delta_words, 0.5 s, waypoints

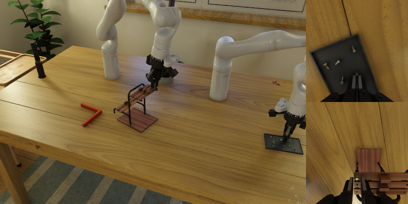R 4 603 1032, -15 98 13, -63 1 -78, 14. L 570 786 868, 0 100 0, 58 0 81, 2. Camera 814, 0 57 82, 100 1 0

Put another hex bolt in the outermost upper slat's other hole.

R right 27 up 26 near 7 tipnear 3 cw 16 tipright 4 L left 28 up 43 away 14 tipaway 5 ccw 2 tipleft 3 close 2
